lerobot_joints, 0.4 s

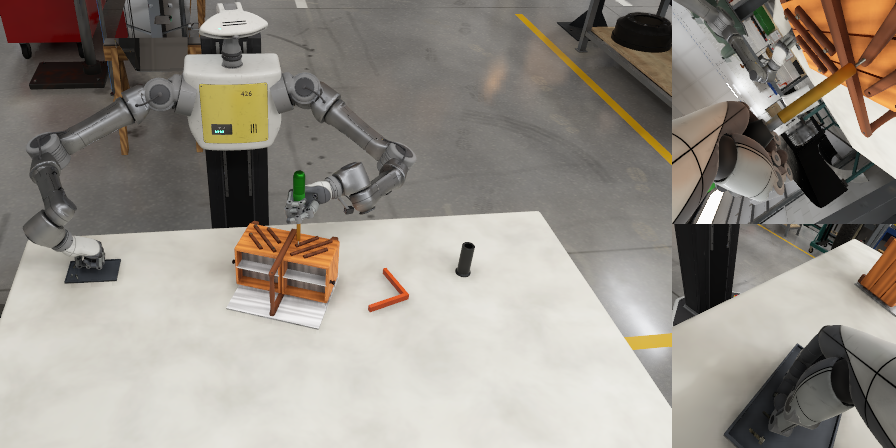R joints 28 68 -27 93 106 -96 -74, 493 -457 6, -19 -12 -98, -20 98 -8, 0, tips 18 44 123, 19 57 123, 7 47 80, -11 44 72. L joints 41 54 -32 96 -58 34 36, 697 134 284, 89 -44 -10, 45 89 9, 0, tips 23 -65 115, 22 -42 71, 6 -40 72, -11 -38 64. Torso joints 634. Base. Camera 2077 -5 1333, -78 15 -60, 15 99 5
{"right_j1.pos": 28.2, "right_j2.pos": 67.7, "right_j3.pos": -27.4, "right_j4.pos": 92.8, "right_j5.pos": 106.0, "right_j6.pos": -95.9, "right_j7.pos": -74.0, "right_grip.pos": 0, "right_thumb_x.pos": 18.5, "right_thumb_y.pos": 43.5, "right_thumb_z.pos": 122.6, "right_index_x.pos": 19.4, "right_index_y.pos": 57.5, "right_index_z.pos": 123.4, "right_middle_x.pos": 6.8, "right_middle_y.pos": 47.0, "right_middle_z.pos": 79.8, "right_ring_x.pos": -10.6, "right_ring_y.pos": 43.6, "right_ring_z.pos": 71.6, "left_j1.pos": 41.1, "left_j2.pos": 54.2, "left_j3.pos": -32.0, "left_j4.pos": 96.1, "left_j5.pos": -58.0, "left_j6.pos": 34.0, "left_j7.pos": 35.6, "left_grip.pos": 0, "left_thumb_x.pos": 22.7, "left_thumb_y.pos": -64.9, "left_thumb_z.pos": 114.9, "left_index_x.pos": 21.8, "left_index_y.pos": -42.1, "left_index_z.pos": 71.1, "left_middle_x.pos": 5.7, "left_middle_y.pos": -40.2, "left_middle_z.pos": 71.8, "left_ring_x.pos": -10.6, "left_ring_y.pos": -38.5, "left_ring_z.pos": 64.4, "t1.pos": 633.6, "forward.pos": 0.0, "left.pos": 0.0, "turn_left.pos": 0.0}

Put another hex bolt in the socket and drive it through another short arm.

{"right_j1.pos": 28.0, "right_j2.pos": 67.7, "right_j3.pos": -27.4, "right_j4.pos": 92.9, "right_j5.pos": 105.9, "right_j6.pos": -95.7, "right_j7.pos": -74.0, "right_grip.pos": 0, "right_thumb_x.pos": 18.5, "right_thumb_y.pos": 47.9, "right_thumb_z.pos": 120.6, "right_index_x.pos": 19.4, "right_index_y.pos": 54.2, "right_index_z.pos": 121.5, "right_middle_x.pos": 6.8, "right_middle_y.pos": 47.0, "right_middle_z.pos": 75.9, "right_ring_x.pos": -10.6, "right_ring_y.pos": 43.6, "right_ring_z.pos": 69.1, "left_j1.pos": 41.4, "left_j2.pos": 54.4, "left_j3.pos": -32.3, "left_j4.pos": 96.1, "left_j5.pos": -58.0, "left_j6.pos": 34.0, "left_j7.pos": 36.2, "left_grip.pos": 0, "left_thumb_x.pos": 24.5, "left_thumb_y.pos": -71.2, "left_thumb_z.pos": 109.7, "left_index_x.pos": 22.0, "left_index_y.pos": -50.1, "left_index_z.pos": 61.1, "left_middle_x.pos": 5.8, "left_middle_y.pos": -50.3, "left_middle_z.pos": 63.8, "left_ring_x.pos": -10.9, "left_ring_y.pos": -46.4, "left_ring_z.pos": 57.5, "t1.pos": 633.6, "forward.pos": 0.0, "left.pos": -0.1, "turn_left.pos": 0.0}
